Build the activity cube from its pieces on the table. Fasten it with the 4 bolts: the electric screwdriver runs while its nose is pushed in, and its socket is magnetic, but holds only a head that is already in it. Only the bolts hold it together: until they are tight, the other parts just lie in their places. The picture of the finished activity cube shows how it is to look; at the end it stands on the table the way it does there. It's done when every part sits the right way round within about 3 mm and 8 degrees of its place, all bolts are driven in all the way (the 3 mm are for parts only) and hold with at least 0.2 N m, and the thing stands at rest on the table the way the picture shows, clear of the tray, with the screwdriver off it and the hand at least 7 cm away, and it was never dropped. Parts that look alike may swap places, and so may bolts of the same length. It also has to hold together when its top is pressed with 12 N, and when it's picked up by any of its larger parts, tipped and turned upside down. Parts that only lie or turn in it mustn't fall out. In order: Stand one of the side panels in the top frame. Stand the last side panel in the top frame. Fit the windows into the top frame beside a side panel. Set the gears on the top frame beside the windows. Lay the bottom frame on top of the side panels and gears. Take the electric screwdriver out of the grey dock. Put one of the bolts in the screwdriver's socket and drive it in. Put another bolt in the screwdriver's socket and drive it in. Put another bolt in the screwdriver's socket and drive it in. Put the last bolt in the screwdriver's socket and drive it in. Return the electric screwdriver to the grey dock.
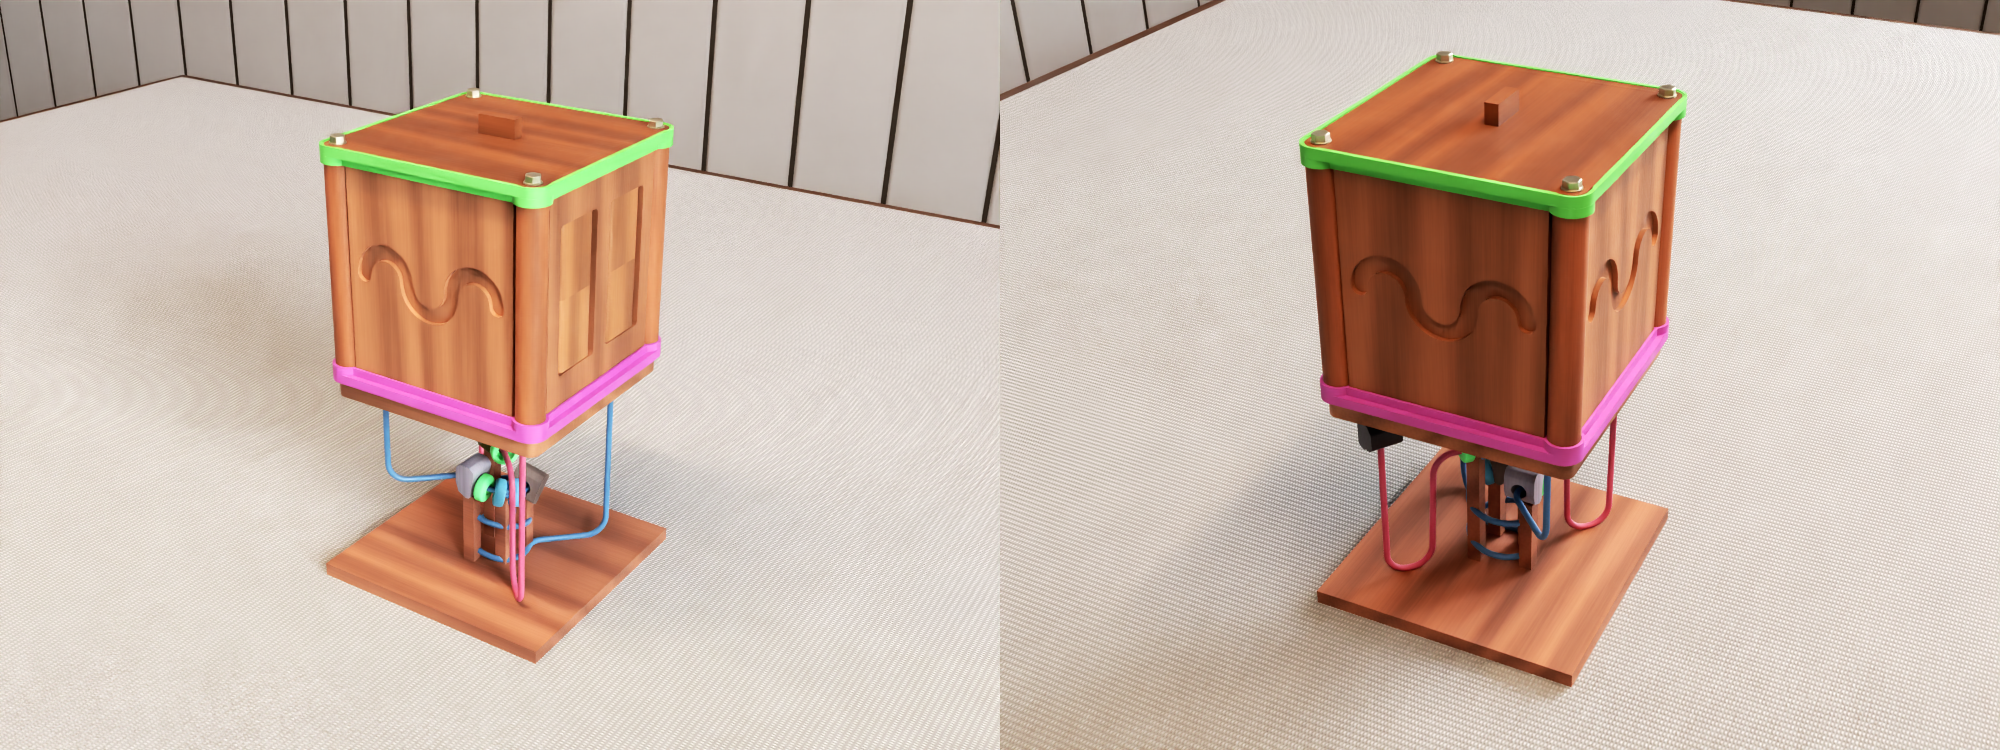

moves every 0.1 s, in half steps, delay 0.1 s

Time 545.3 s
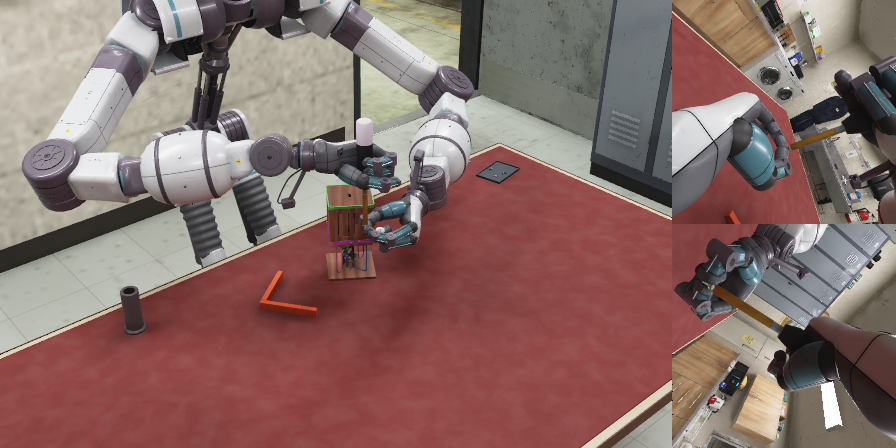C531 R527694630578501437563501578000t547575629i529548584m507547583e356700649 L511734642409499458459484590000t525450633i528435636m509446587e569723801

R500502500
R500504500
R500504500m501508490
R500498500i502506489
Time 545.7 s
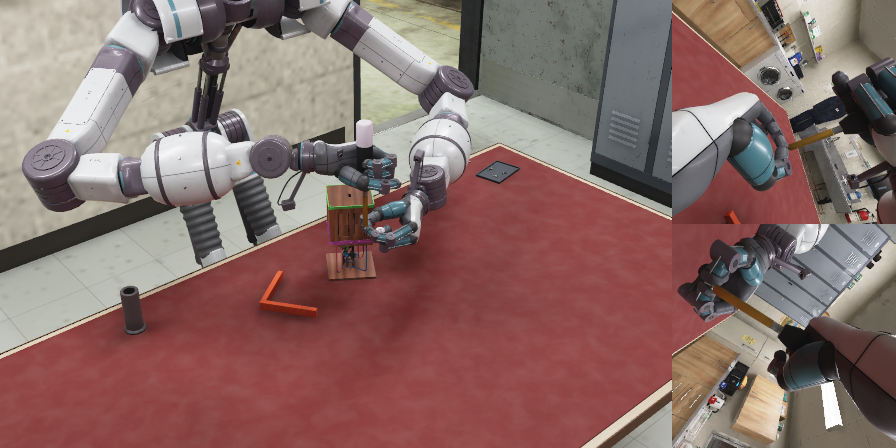C531 R527695630578501437563501578000t547575629i529548584m507547583e356701649 L511734642409499458459484590000t525450633i528435636m509446587e569723801

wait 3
Ri501506489m500508490
hold
hold
Lm500500499
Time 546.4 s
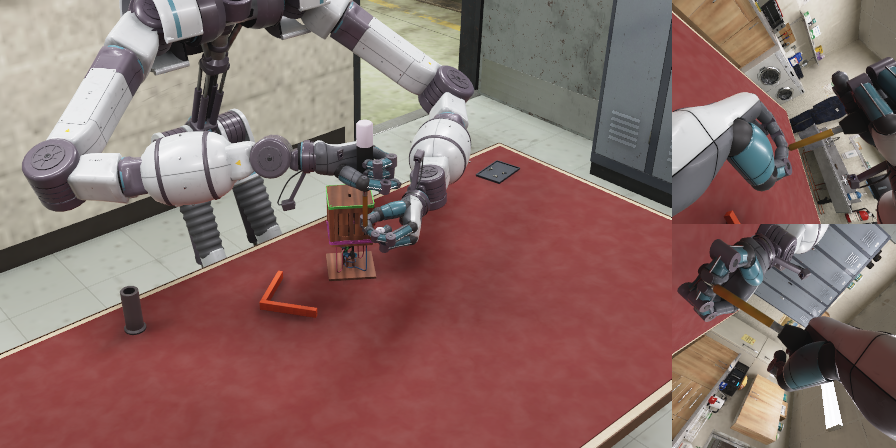C531 R527695630578501437563501578000t548575629i530548584m508548583e356700649 L511734642409499458459484590000t525450633i528435636m509446586e569723801

Ri500506489
Lm500500498
Lm500500497
R498498501m500508490
R498496501 Lt500497499i500503499
R498494501 Li500502499
R500490500 Lt500498499
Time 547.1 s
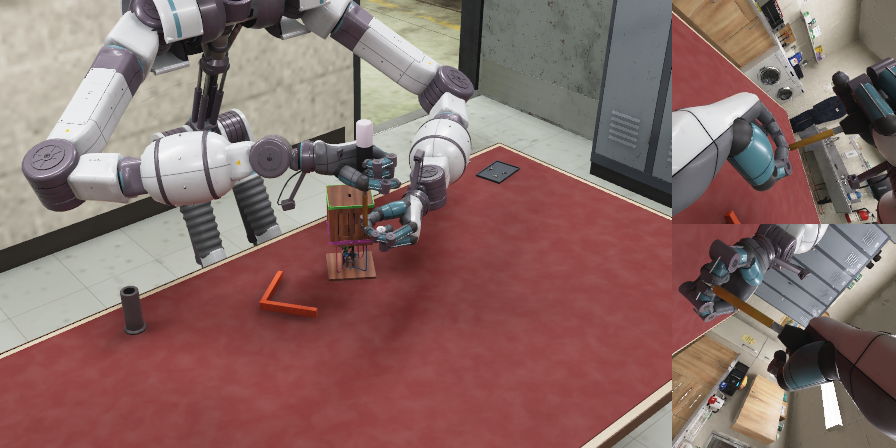C531 R526695630578501437563501578000t547575629i529548584m508548583e356700649 L511734642409499458459484590000t525450633i528435636m509446583e569723801

R500490500 Lm500500501
R500490500
R500490500 Lm500500502
Ri501506489
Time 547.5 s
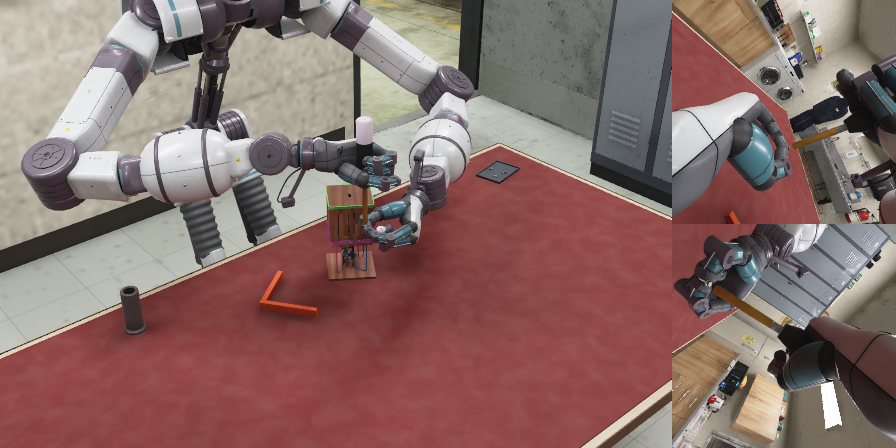C531 R526693630578501437563501578000t547575629i529548584m508548583e356700648 L511734642409499458459484590000t524450633i528435636m509446584e569723801

hold
Lm500500501
hold
hold
hold
Lm500500501
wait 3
